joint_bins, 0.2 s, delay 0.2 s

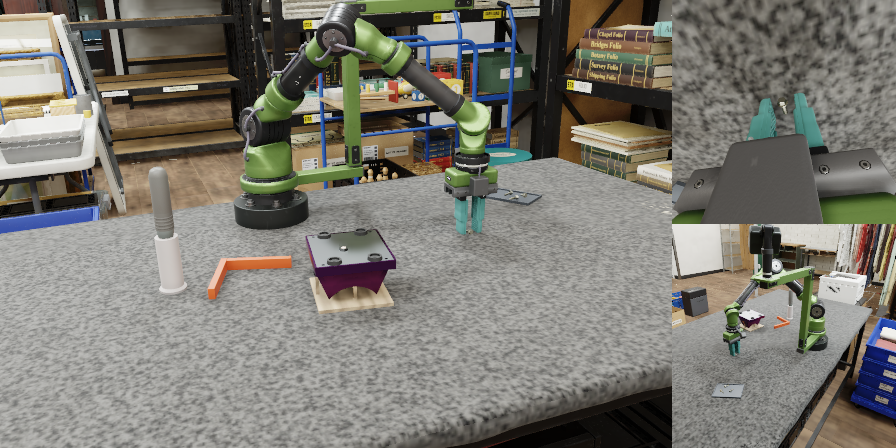R joints -22 46 40 97 -53 60 66, 284 349 17, -1 -1 -100, -8 -100 1, 24. Camera 1345 -289 467, -89 29 -34, 33 94 -4

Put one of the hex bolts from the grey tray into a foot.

143 140 139 111 140 153 96 65
